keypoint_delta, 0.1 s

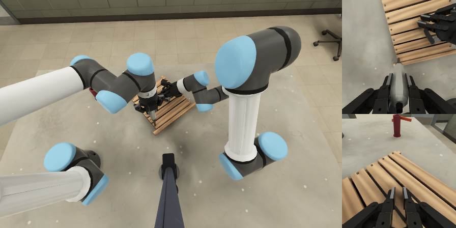R -62 792 520, -77 63 6, 8 -1 100, 15. L -88 639 344, 1 100 0, 90 -1 43, 27. Camera 844, 0 89 45, 100 0 0

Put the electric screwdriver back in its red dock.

R499503500502502504502502495 L500502499490500498508500506
